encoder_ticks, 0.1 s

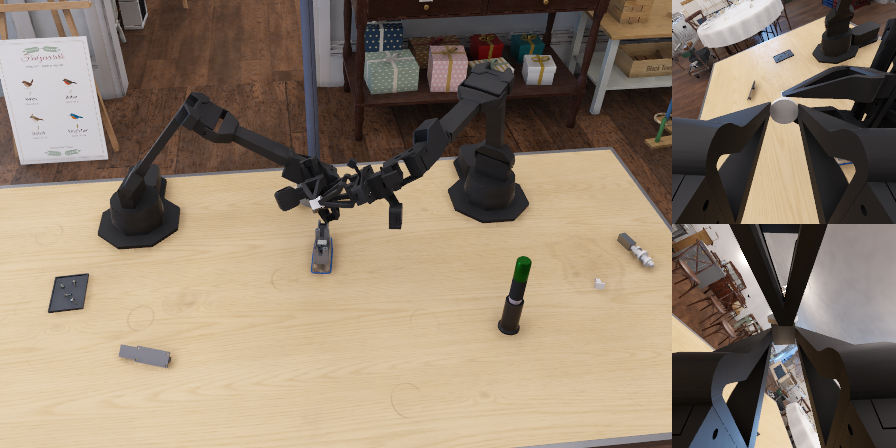R joints 77 38 78 -108 98 -131, 360 -25 265, 92 -21 34, -39 -33 86, 18. L joints 42 16 79 60 56 83, 372 -3 279, -9 -88 -46, -91 26 -32, 24. Camera 1480 -94 1152, -76 8 -64, 10 99 0
2923,2478,2941,817,3166,554,18,2521,2235,2941,2730,2686,2988,24

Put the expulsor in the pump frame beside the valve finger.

2923,2478,2941,817,3166,554,33,2521,2235,2942,2730,2686,2988,19
